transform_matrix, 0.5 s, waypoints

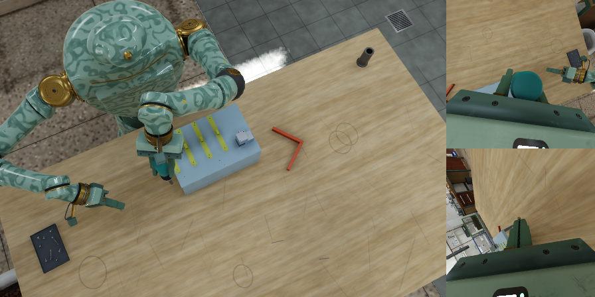R 527 -213 162, 44 60 -67, -33 -59 -74, 2. L 560 -29 417, 41 -23 -88, -50 -86 -1, 34. Base. Camera 864 8 1384, -29 13 -95, 43 90 0
right matrix: 0.838 -0.327 0.437 0.527 -0.542 -0.591 0.598 -0.213 0.062 -0.738 -0.672 0.162; gripper: 0.002
left matrix: 0.760 -0.504 0.411 0.560 -0.447 -0.864 -0.232 -0.029 0.472 -0.007 -0.882 0.417; gripper: 0.034
base: 0.000 0.000 0.000

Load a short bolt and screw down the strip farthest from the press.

right matrix: 0.849 0.199 0.490 0.531 -0.229 -0.697 0.680 -0.159 0.477 -0.689 -0.546 0.192; gripper: 0.000
left matrix: 0.760 -0.504 0.411 0.559 -0.447 -0.864 -0.233 -0.028 0.472 -0.007 -0.882 0.419; gripper: 0.000
base: 0.000 -0.001 0.000
